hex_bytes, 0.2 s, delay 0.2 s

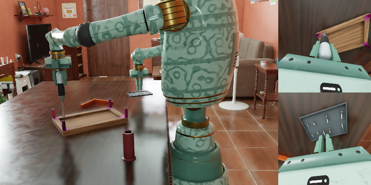R -10 435 1751, 0 100 -1, 96 0 26, 9. L -380 290 1315, 0 100 1, 100 0 -7, 32. Base. Camera 483, -1 26 97, 100 3 0

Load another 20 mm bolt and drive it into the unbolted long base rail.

800800800800800800E96800800800800800800CCD800800800
